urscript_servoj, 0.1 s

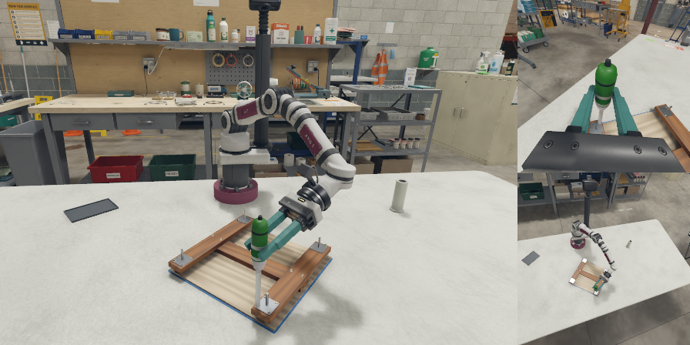R joints -22 63 59 -98 84 -87, 608 3 936, 46 -79 -40, -86 -50 0, 31. Camera 1093 -66 1278, -92 13 -36, 13 99 2
servoj([-0.3765, 1.1062, 1.0305, -1.7130, 1.4654, -1.5105])
rq_move(156)

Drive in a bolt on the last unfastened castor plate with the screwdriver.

servoj([-0.3744, 1.1097, 1.0311, -1.7090, 1.4614, -1.5061])
rq_move(255)
